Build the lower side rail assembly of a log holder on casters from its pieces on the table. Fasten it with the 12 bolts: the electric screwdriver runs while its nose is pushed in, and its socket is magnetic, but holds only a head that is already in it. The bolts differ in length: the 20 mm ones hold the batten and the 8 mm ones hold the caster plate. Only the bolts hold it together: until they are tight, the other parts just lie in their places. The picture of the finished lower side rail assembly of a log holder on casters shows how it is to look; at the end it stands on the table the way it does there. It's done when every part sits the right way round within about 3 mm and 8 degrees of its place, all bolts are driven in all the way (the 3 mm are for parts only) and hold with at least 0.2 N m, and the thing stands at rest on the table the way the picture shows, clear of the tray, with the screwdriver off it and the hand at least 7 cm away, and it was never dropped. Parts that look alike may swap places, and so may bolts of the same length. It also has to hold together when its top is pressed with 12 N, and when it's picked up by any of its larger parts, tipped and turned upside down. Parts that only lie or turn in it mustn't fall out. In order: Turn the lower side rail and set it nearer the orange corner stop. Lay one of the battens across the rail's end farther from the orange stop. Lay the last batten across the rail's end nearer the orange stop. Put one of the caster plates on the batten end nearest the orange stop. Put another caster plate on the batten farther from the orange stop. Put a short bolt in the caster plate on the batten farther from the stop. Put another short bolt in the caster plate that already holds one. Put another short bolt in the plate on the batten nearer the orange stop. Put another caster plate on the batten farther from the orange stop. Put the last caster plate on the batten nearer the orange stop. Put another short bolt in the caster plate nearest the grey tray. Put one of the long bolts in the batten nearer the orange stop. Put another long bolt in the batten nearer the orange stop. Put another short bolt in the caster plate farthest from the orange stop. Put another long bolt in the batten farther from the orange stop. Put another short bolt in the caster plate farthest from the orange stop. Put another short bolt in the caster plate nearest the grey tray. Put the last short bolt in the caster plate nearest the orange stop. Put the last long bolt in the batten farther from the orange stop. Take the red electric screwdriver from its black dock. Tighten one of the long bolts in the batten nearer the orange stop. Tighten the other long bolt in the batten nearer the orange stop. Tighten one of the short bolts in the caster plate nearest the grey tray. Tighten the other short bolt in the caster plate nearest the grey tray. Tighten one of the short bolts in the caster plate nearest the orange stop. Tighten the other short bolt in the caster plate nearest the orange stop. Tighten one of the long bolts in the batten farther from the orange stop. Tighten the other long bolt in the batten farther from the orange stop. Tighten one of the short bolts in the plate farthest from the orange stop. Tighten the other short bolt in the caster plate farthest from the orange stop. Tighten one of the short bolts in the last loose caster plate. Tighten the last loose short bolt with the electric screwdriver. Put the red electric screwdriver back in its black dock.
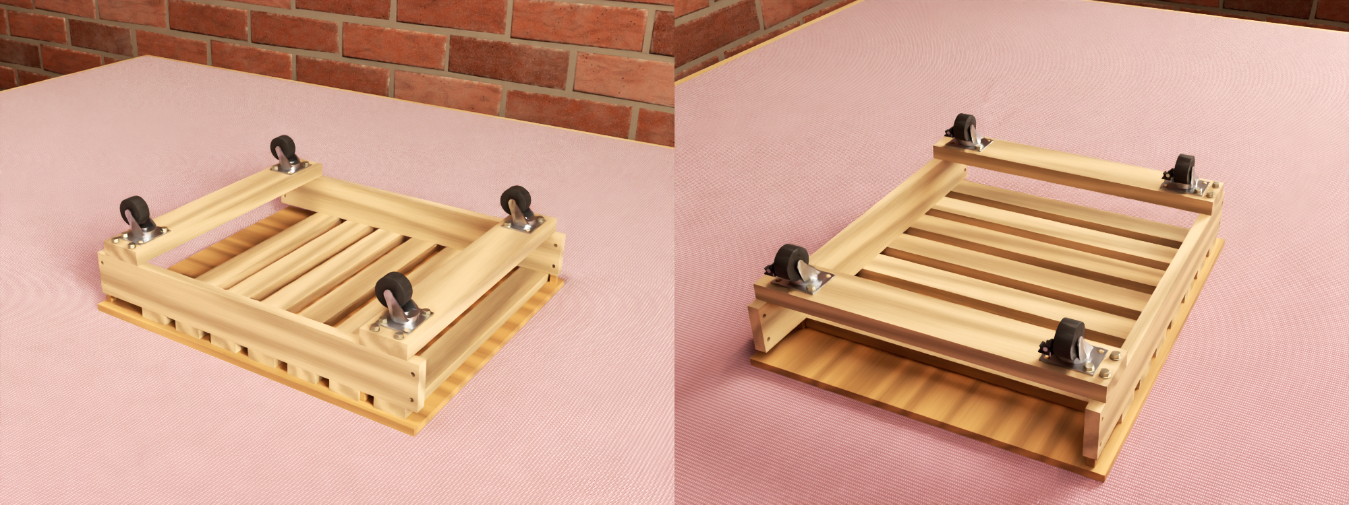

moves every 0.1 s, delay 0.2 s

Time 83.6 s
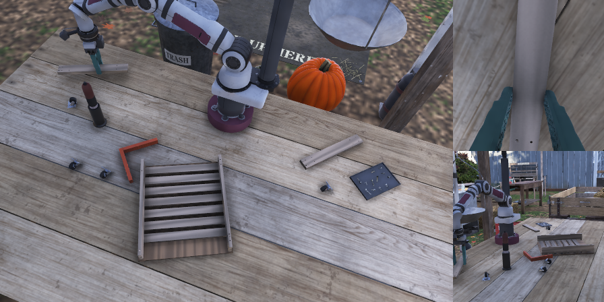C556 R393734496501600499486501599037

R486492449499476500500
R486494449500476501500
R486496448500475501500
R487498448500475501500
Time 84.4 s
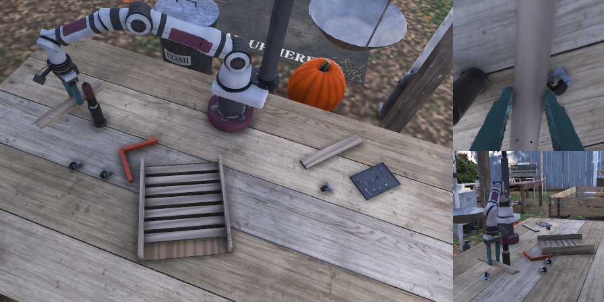C556 R384730450499600502421498562037

R505496448503470500500
R511495450503470499500
R516495452502470497500
R522495453501472496500
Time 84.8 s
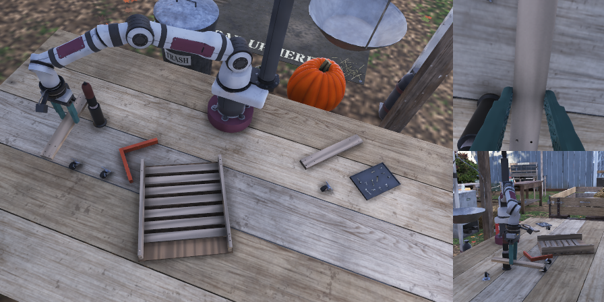C556 R385729428497600506402496520037

R526495455501475496500
R530496456501477495500
R533499458500479494500
R534498459499481494500
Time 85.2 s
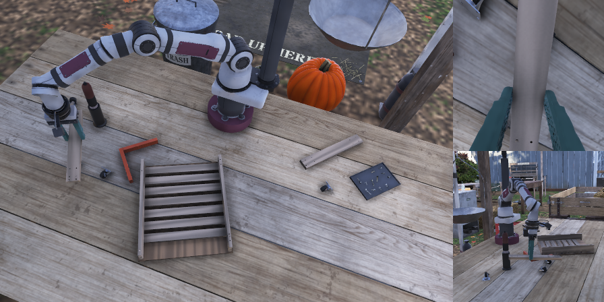C556 R396727407499600509402500479037

R536498460499482493500
R538498460499482493500
R539498460498482494500
R539498460498482495500
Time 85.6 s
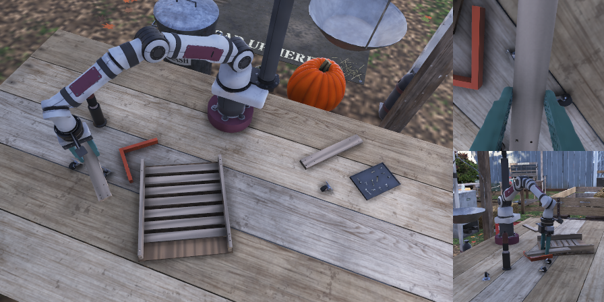C556 R412726390505599509413509451037

R539498461498482496500
R538497462497481497500
R537497462497481497500
R537498462498481498500
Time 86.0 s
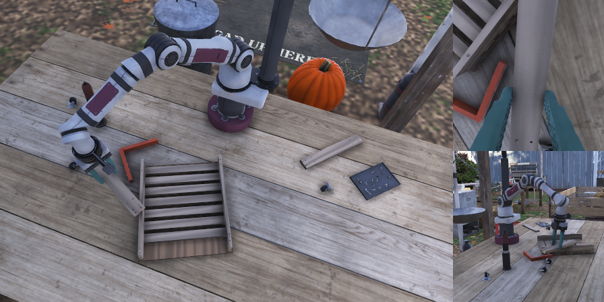C556 R430725373508599509431512428037

R538498462497481498500
R540498463497481499500
R541498464497481499500
R541498464496481500500
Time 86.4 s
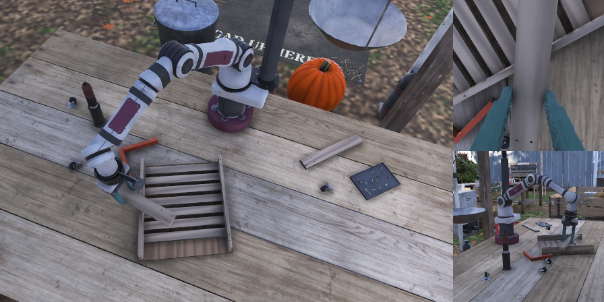C556 R447724357507599508456511411037

R540498464496481500500
R539499465496481501500
R538500467496482501500
R534503471496484501500
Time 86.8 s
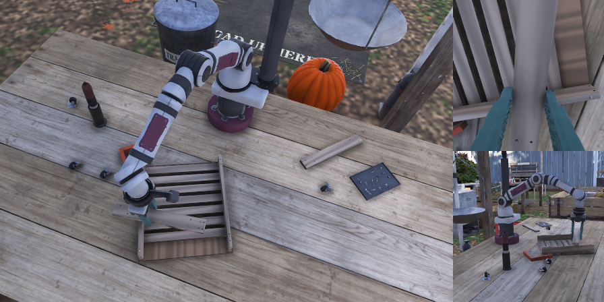C556 R466723342504600506484506401037

R527506477496487501500
R519508483497491501500
R512509488498494501500
R506508493
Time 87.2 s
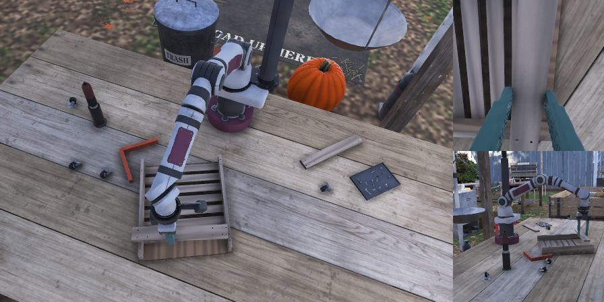C556 R480725331501600502507501400037

R502506498499499500500
R500503500
hold
hold
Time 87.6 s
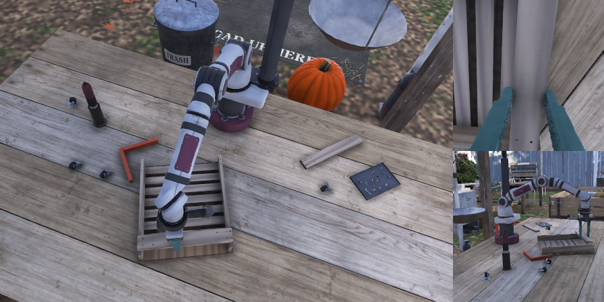C556 R482728329500600500511500401037

hold
hold
R500500500
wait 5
R500501500
R501502500500500499500
R500503500
R499503500
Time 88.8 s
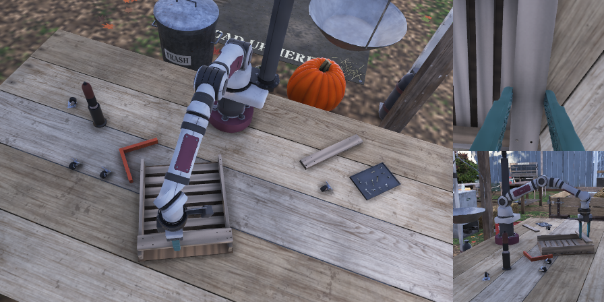C556 R482729329500600500511500401037

R499503500
R499503500
R499502500
R500502500
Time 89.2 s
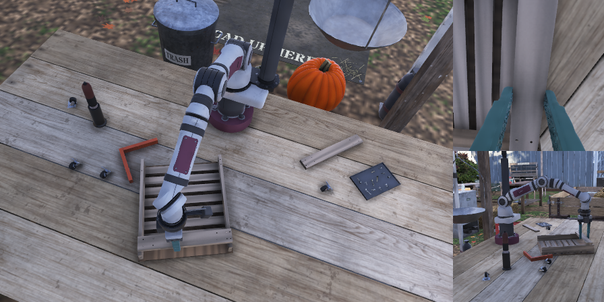C556 R482730329501600500511500401037

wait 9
R500501500500500500514
R500501500500500500511
hold
hold
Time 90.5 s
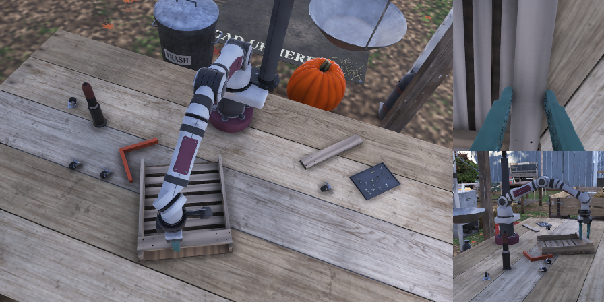C556 R482731329501600500511500401037

hold
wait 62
R500498500
R500496500
R500492500
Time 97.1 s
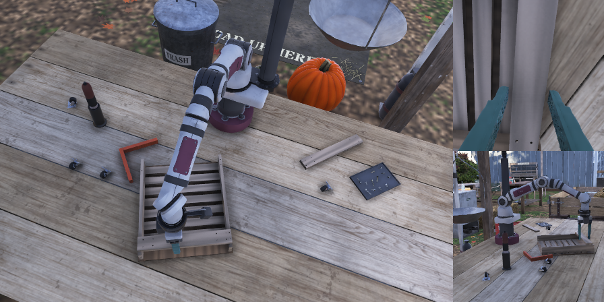C556 R482731329501600500511500401048

R500489500
R500488500500499500500
R502489501501498500500
R508491505502494499500
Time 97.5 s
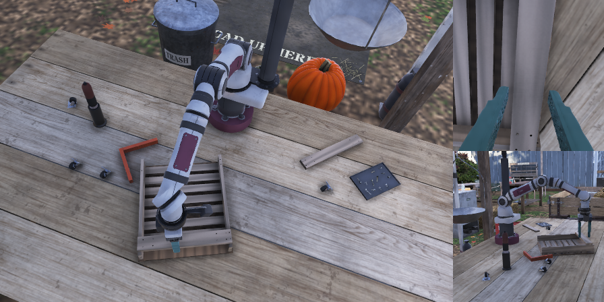C556 R482727329501600500511499401048

R516494509503489499505
R526496514504482498500
R535496519505476498500
R542497523506472497500
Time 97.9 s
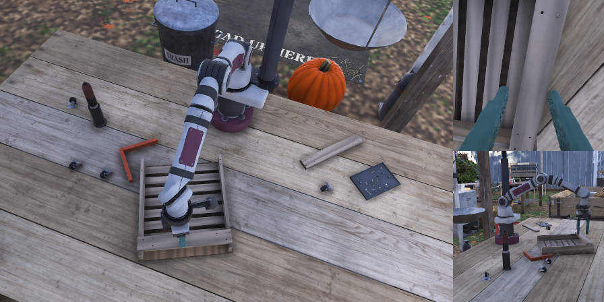C556 R487724332501600503524502403048

R547498526506469497500
R549499527506468497500
R549501527507467497500
R548502528507467497500
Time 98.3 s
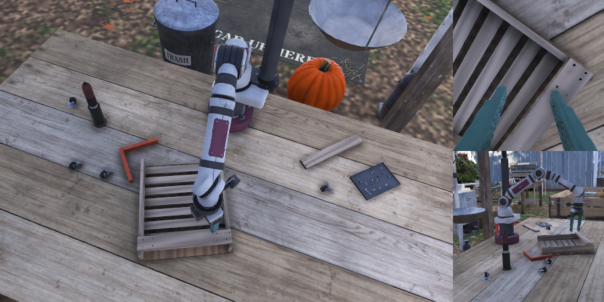C556 R505723343501599511563508422053

R547502529506468497500
R545503529506468496500
R545505528506468496505
R546506528505467496500
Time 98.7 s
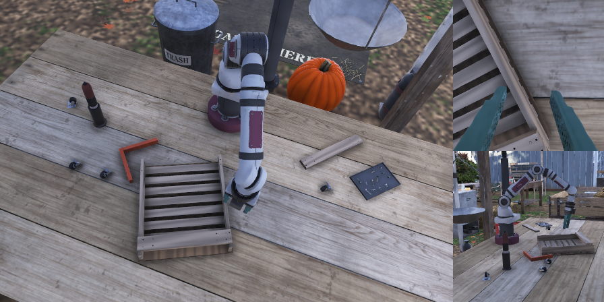C556 R525723356496598519592511462053

R547506529505467496503
R546505529504468496500
R545506529504467495500
R544506529504467495500
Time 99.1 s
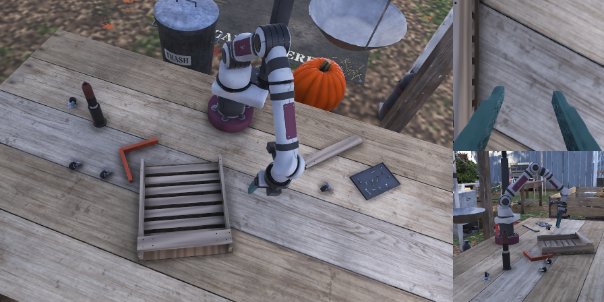C556 R545726369490597522599508511058

R544505529503467495500
R545505529502467494500
R545505529502468494500
R545505530502467494500
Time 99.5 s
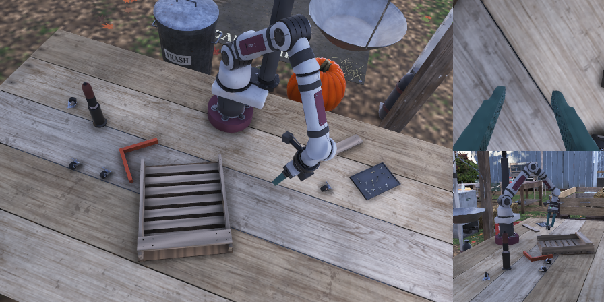C556 R563728382485597520582501558056

R546505530501467493505
R546504530501467492500
R545503529501467492500
R544504529500467492497
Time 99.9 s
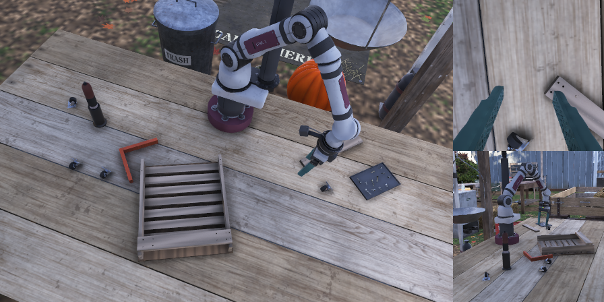C556 R582730396484598513544495590061

R544504530499467492500
R543504531498468492500
R542503530498469492500
R537503527499473492500
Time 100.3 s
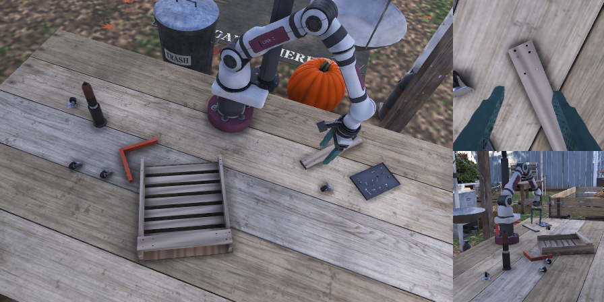C556 R601732409489599505494494600058

R531503522499479493500
R522503516499485495500
R514502510500491497500
R508500505500495498500
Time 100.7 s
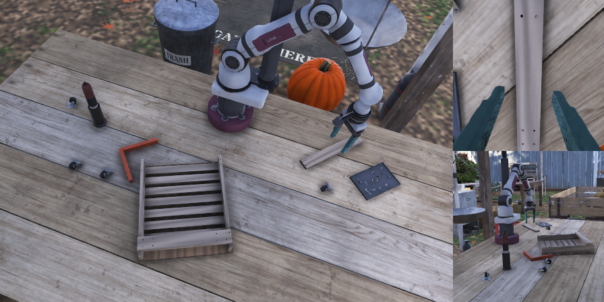C556 R615733420497600500459499591058

hold
hold
hold
hold
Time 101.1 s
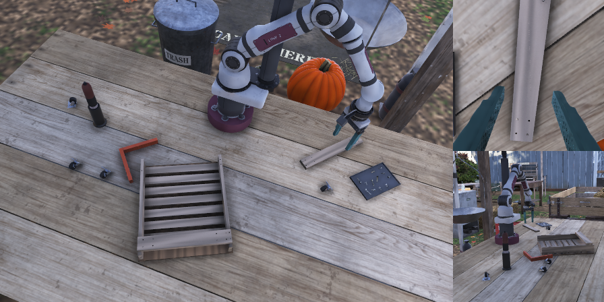C556 R617733422499600500452500588058

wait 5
R500502500
R500506500
R500511499
R500516498
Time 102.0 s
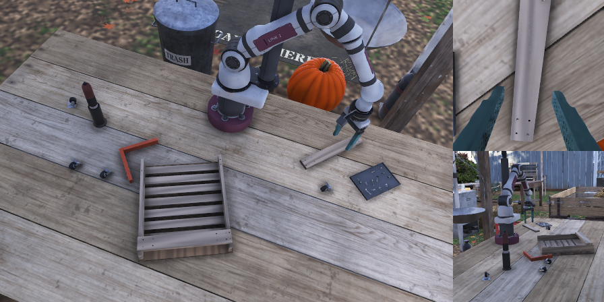C556 R617734422500600500453500588058

R500518498
R499517499
R499514500
R500509500
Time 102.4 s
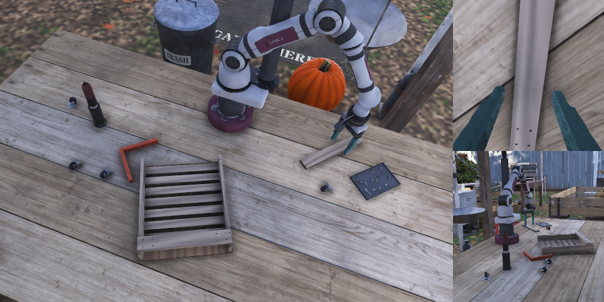C556 R618740422499600500453500588058

R500505500
hold
hold
hold
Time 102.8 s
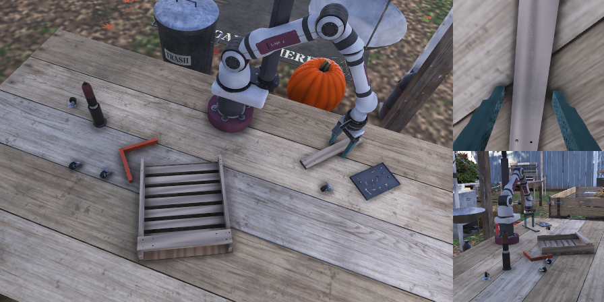C556 R617744421499600500453500588058

R500500500501501500460
R500500500501501500460
R500500500500500500460
R500500500500500500460
R500500500500500500490
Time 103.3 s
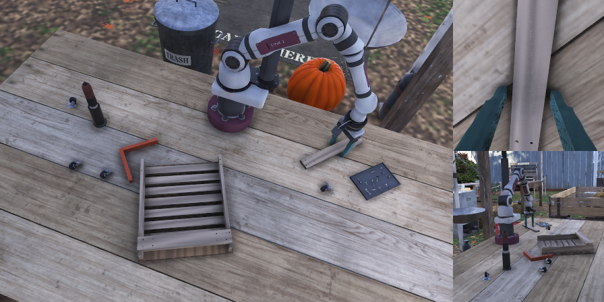C556 R617744421499600501453499588045

R500500500500500500490
R500500500500500500490
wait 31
R500499500
R500497500
R499494499500501500500
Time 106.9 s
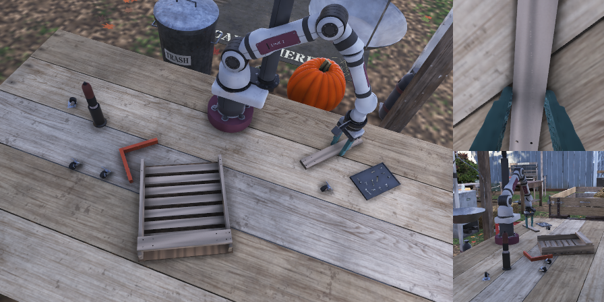C556 R617744421499600501453499588037

R495490498500503500500
R488488496501508501500
R479488494502514503500
R470488493503520503500
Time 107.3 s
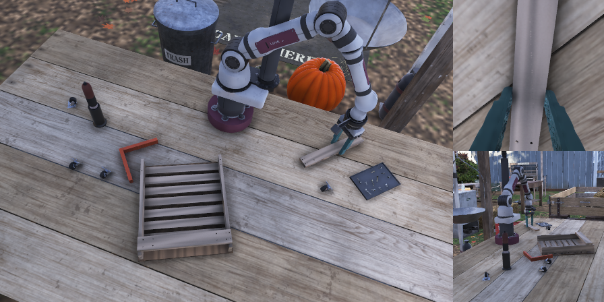C556 R616741421500600501457499590037

R462490491503526504500
R456491489503530505500
R452491489503533506500
R451491489503534506500
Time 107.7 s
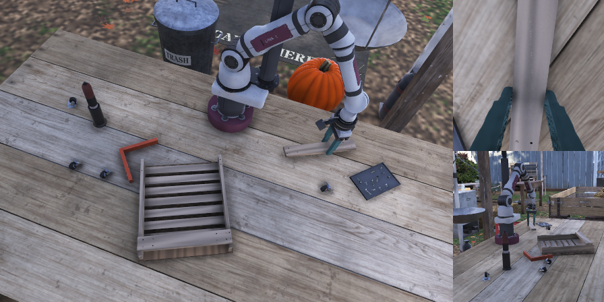C556 R602736417497600506489494599037

R450492489503534505500
R450492490502533505500
R451492491501533506500
R452492491500534506500
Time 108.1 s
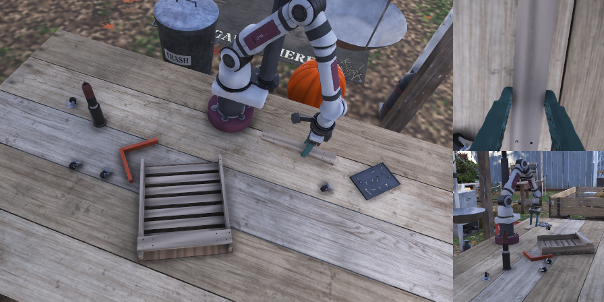C556 R581733411496599513539490591037

R452491491500534506500
R452491491500534506500
R452491491499534505500
R452491491498534505500
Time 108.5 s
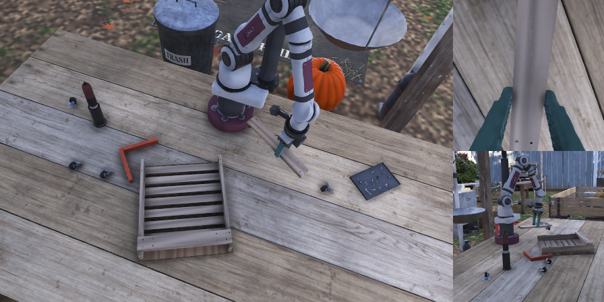C556 R560729407497599516579493560037

R452491490498534506500
R452492490498533506500
R452494490498533506500
R452495491498534505500
